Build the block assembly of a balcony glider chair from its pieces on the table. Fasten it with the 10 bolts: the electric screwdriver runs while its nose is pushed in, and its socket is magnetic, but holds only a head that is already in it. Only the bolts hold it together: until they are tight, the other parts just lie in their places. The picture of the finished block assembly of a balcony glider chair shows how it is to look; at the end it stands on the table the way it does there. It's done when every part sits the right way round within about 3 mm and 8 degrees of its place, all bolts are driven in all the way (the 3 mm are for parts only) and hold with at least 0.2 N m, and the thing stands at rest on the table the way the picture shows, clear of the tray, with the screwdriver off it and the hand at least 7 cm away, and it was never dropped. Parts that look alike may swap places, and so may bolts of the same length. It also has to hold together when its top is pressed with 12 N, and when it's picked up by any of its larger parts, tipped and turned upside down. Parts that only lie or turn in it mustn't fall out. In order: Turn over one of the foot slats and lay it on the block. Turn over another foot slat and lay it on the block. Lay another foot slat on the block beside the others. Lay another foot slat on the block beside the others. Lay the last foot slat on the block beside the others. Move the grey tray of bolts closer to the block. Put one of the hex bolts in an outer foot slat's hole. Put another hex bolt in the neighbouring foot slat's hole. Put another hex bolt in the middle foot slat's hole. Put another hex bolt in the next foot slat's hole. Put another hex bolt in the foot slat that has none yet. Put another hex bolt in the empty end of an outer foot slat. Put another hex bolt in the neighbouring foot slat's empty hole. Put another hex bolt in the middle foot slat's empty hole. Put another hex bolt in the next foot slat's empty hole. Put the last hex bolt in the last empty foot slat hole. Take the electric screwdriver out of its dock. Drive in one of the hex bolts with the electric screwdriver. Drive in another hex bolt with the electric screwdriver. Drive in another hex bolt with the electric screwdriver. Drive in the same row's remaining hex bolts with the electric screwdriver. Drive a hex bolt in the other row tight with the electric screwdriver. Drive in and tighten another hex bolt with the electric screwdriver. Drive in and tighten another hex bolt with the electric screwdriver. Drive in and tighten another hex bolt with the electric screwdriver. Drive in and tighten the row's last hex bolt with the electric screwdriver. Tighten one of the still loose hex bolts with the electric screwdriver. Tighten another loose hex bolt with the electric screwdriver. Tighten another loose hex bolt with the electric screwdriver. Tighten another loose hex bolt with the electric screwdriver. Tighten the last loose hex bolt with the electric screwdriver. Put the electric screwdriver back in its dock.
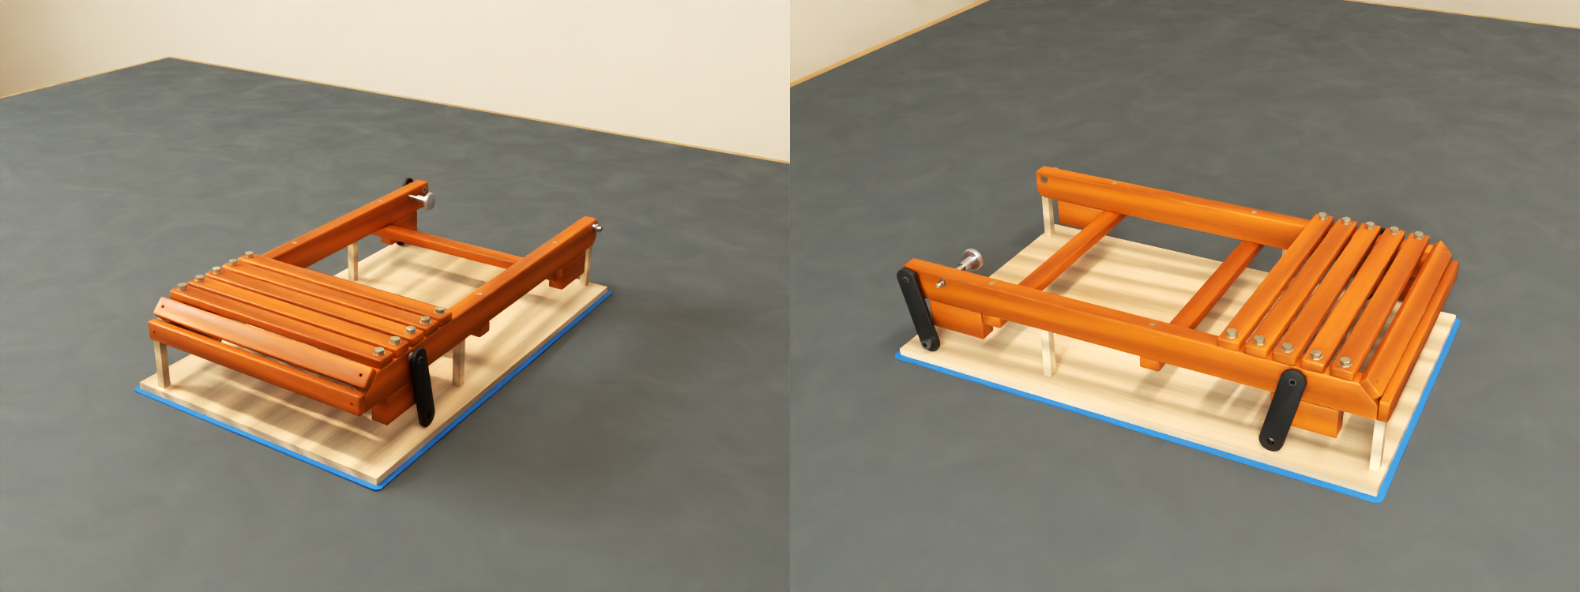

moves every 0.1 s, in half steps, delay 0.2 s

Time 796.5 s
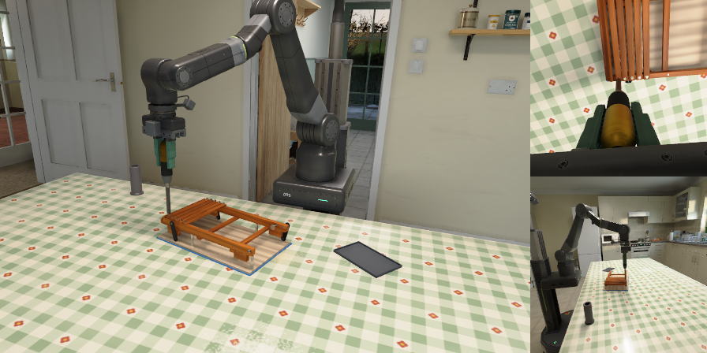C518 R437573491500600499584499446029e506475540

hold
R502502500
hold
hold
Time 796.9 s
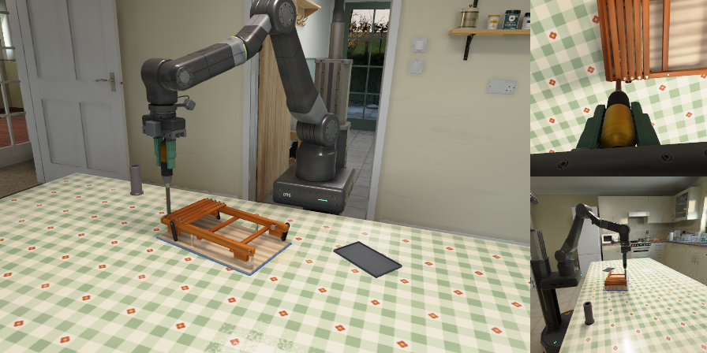C518 R437573491500600500584500446029e506475540

R504500502
hold
hold
hold
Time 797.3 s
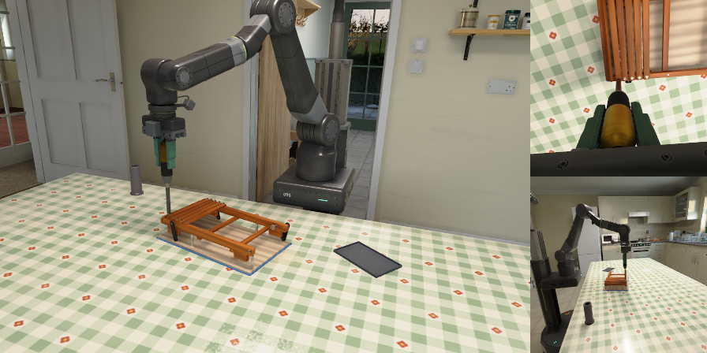C518 R437573491500600499584499446029e506475540

hold
hold
hold
hold
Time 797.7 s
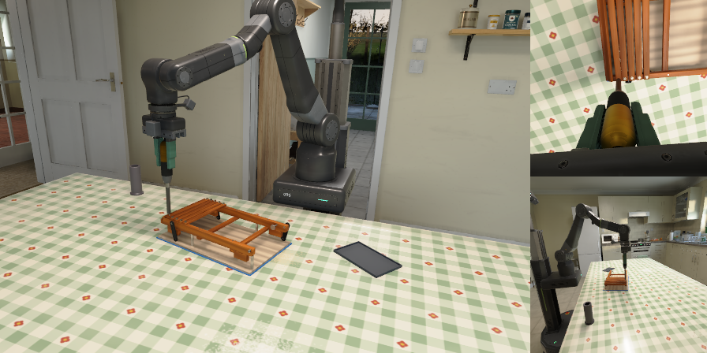C518 R437573491500600499584500446029e506475540

hold
hold
hold
hold
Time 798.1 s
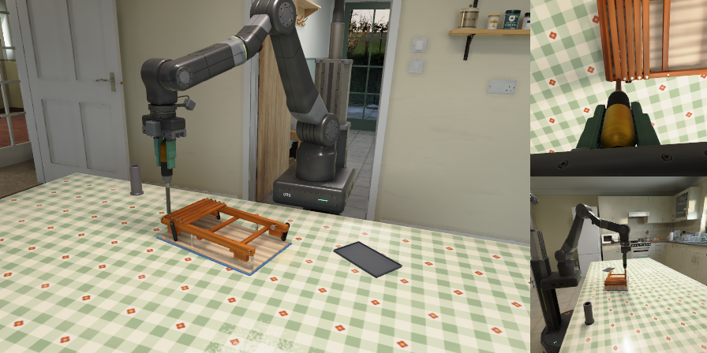C518 R437573491500600499584500446029e506475540

hold
hold
hold
hold
